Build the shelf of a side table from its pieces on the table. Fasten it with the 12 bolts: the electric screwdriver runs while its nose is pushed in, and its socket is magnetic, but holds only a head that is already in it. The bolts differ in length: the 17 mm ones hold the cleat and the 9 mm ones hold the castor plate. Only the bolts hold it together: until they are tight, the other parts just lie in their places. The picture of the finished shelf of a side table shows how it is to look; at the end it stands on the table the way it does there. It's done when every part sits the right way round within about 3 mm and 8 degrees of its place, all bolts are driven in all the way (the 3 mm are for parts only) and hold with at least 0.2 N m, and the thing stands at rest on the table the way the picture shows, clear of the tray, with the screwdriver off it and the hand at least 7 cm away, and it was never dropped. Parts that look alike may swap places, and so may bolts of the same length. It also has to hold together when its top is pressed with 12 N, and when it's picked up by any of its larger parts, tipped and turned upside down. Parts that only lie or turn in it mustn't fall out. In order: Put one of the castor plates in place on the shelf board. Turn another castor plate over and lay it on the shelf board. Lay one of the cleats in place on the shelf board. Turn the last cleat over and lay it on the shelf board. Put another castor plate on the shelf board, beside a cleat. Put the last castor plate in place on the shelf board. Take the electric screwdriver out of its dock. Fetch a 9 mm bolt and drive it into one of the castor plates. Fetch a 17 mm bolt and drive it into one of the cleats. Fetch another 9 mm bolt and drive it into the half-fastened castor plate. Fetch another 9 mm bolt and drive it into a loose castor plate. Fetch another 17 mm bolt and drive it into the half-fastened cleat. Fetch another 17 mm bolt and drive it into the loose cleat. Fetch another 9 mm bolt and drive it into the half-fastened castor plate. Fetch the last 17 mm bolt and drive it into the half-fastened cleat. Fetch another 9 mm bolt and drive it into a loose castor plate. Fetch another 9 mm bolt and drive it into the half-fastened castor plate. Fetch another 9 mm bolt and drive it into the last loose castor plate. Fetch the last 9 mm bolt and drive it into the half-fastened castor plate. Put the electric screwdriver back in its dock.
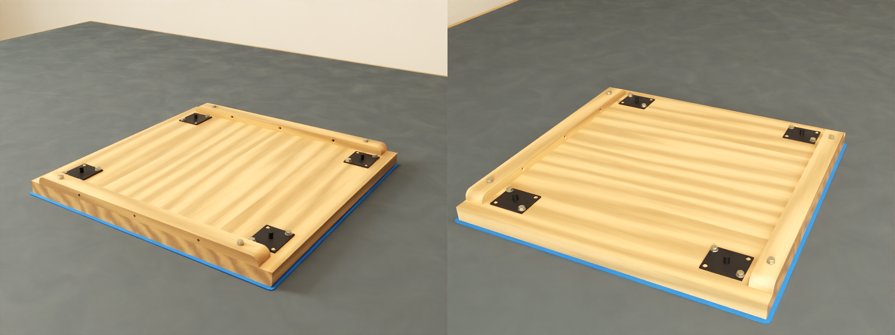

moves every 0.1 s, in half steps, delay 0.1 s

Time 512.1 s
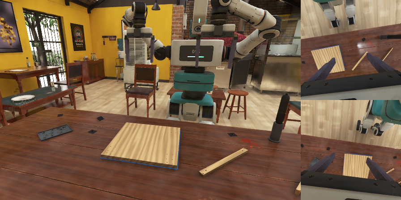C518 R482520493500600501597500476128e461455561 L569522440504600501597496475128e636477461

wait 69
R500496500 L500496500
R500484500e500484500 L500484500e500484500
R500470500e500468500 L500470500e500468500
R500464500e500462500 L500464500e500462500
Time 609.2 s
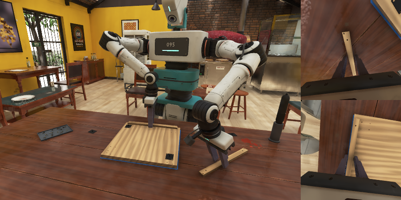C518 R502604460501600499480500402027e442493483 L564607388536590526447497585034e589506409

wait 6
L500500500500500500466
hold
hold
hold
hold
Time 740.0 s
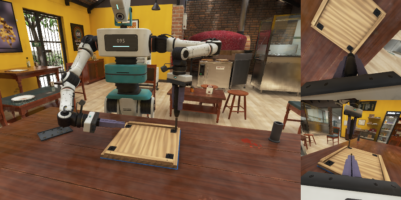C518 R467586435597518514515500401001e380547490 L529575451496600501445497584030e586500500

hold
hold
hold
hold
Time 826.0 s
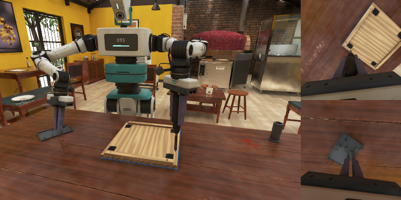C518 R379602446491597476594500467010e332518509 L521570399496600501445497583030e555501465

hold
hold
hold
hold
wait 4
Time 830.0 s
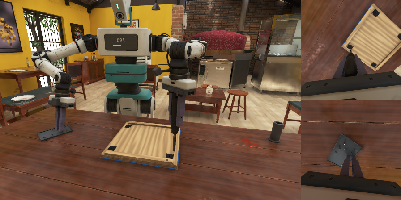C518 R380605447490597477593500464010e332519508 L519570398496600501445497583030e554501464

R500514502 L496506499500502500500
R500508500 L498504500
R500504500 L498504500
L498502500
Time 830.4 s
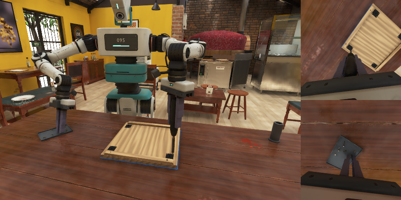C518 R380607448490597477593500463010e332521508 L518572398496600501446497584030e553502464

R500500502500500500497 L498502500
hold
L500504500
hold
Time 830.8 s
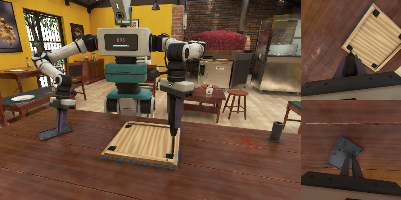C518 R380607448490597477593500463010e332521509 L518572398497600501446497584030e553502464

hold
hold
hold
R500500498500500500497
hold
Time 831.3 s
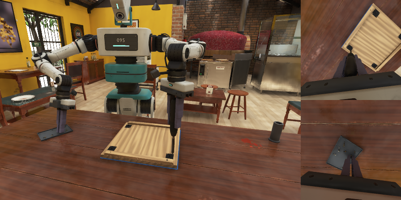C518 R380607448490597477593500463006e332521509 L518572398497600501446497584030e553502464

hold
hold
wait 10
R500500502 L500502500
R498498502 L498500498
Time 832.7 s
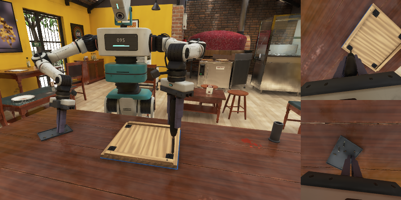C518 R380607448490597477593500463006e332521509 L518572398497600501446497584030e553502464

R497498505 L500498498
R496500509 L502498500
R496500509 L505498503
R497500505500500500504 L501496506
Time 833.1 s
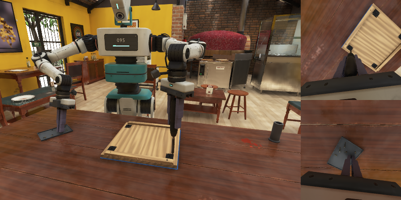C518 R380607449490597477593500463006e332520510 L518572398496600501446497584030e553502464

L497498505
L492498503
L492500501
L493500497
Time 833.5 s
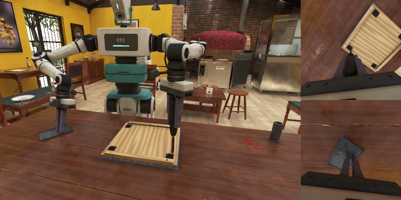C518 R379607450490597477593500463010e331520510 L518572398497600501446498584030e553502464

L499500494
L503500495
R500492500502500500500 L506500497
R500484498504500497503 L506500499
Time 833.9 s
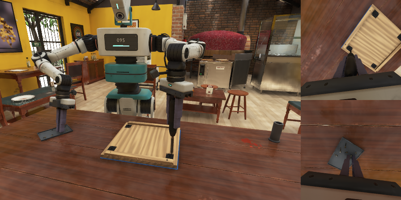C518 R379607450490597477593501463010e331520510 L517572398496600502446496584030e552502463

R496482491511500494500 L504500501
R493484483521500492500 L503502504
R493488485523500492495 L500502502
R496492489519500493500
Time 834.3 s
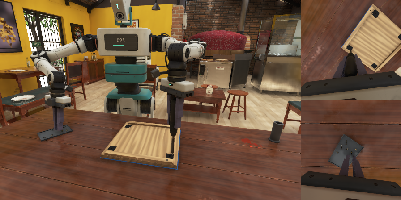C518 R378603447495599488593500463013e332518507 L518572398496600501446497584030e553502464

R499496492 L498502500
L498504500
R500500500500500500500
hold
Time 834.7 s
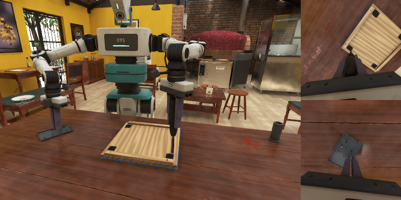C518 R378602446498600494593500463006e334518504 L518572398497600501446497584030e553502464

hold
hold
hold
hold
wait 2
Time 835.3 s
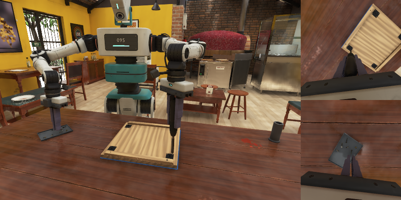C518 R378602446498600494593500463006e334518504 L518572398497600501446497584030e553502464

hold
hold
hold
hold
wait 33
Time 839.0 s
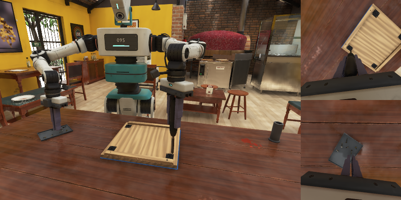C518 R378602446498600494593500463006e334518504 L518572398497600501446497584030e553502464

hold
hold
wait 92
R500502502
R501506504 L500500500
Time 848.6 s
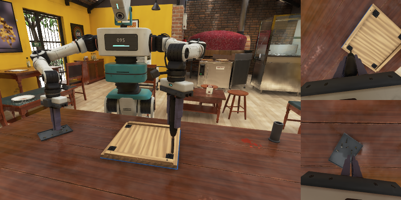C518 R378602446498600494593500463006e334518504 L518572398497600501446497584030e553502464

R501510508 L500498500
R504516509500502500500 L500496500
R504518509
R503516506 L500496500
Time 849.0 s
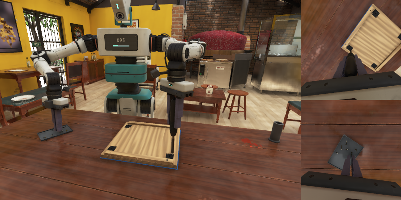C518 R379605448498600494593500462006e334518505 L518572398496600501446497584030e553502464

R501512504 L500498500
R500510502 L500502500
R500508500 L500504502
hold
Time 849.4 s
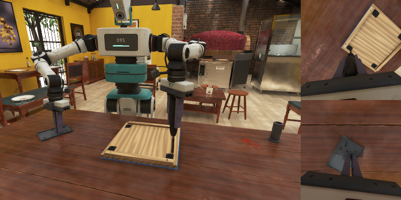C518 R379607449498600494593500462006e334520505 L518572398496600501446497584030e553502464

R500502498500500500494 L500504500
hold
hold
R500500500
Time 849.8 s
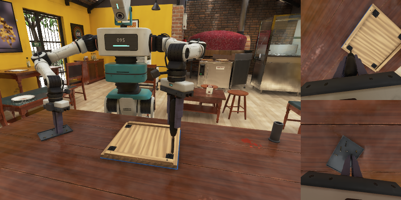C518 R379608449498600494593500462006e334520505 L518572398496600501446497584030e553502464

hold
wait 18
R500498500
R500492500 L500500500
R504484497502500498500 L500498500
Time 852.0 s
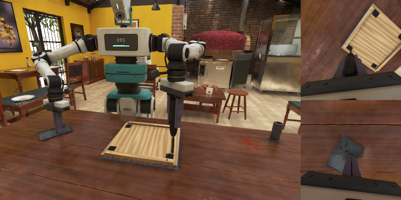C518 R379608449498600494593500462001e334520505 L518572398496600501446497584030e553502464

R509472496503504493500 L500496500
R523466494502508489500 L500496498
R546464494504514479500 L498496498
R568462492508522468500 L498498500
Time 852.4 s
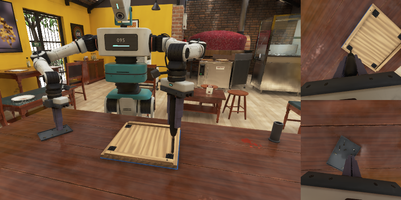C518 R381602448502600496591496459001e334518505 L518572398496600501446497584030e553502464

R585464489513528461500 L500500500
R597462487514530455500 L500502500
R599456486518532452500 L500502500
R595454487522530453500 L500504500
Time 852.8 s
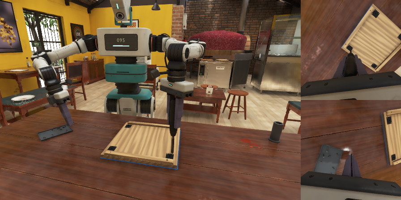C518 R401593445530595501577476441001e336520502 L518572398496600501446497584030e553502464

R593462487524528455500
R589474488526528455500
R591488488528526454500
R595502485531524456500
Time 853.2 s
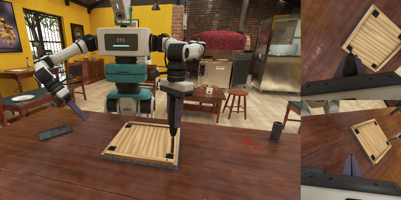C518 R422583442562578507551467421001e341525499 L518572398496600501446497584030e552502464

R598512482535522457500
R598516482537520457500
R593520483537516459500
R585520487536514461500
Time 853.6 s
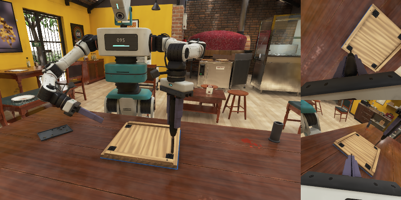C518 R443583437586550513526478406001e356537495 L518572398496600501446497584030e552502464

R580518492530510466500
R570514495524508475500
R557506498516504485500
R538502499509502492500
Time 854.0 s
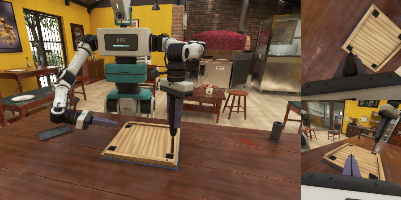C518 R460586434596522514516496401001e376546491 L518572398496600501446497584030e552502463

R523500502
R513500502
R506500501
hold
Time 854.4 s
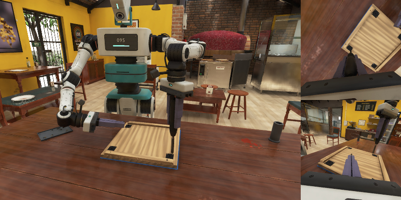C518 R466586435597518514515499401001e381546490 L517572398496600501446497584030e552502463

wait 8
L500502500
L500498500
L502496500
L502494500
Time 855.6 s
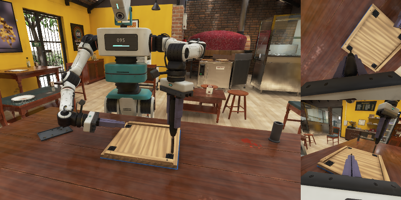C518 R466586435597518514515499401001e381546490 L517572398497600501446497584030e552502464

hold
hold
L500500500
L500502500
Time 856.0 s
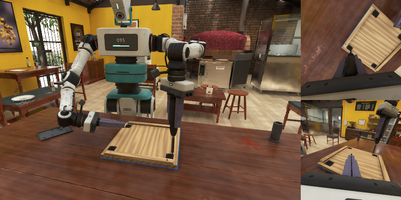C518 R467586434597518514515499401001e381546490 L518572398496600501446497584030e553502464

L500504500
hold
hold
hold
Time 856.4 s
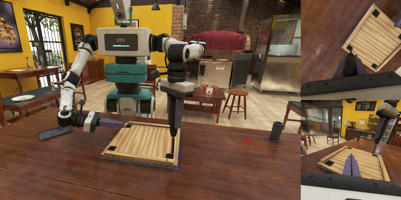C518 R466586434597518514515499401001e381546490 L518573398496600501446497584030e553502464

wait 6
L500500502
L498504502
L498504502
L498502502
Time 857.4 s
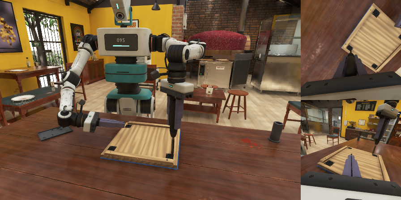C518 R467586435597518514515499401001e381546490 L518573398496600501446497584030e553503464

hold
L502502500
L502500502
L503500504
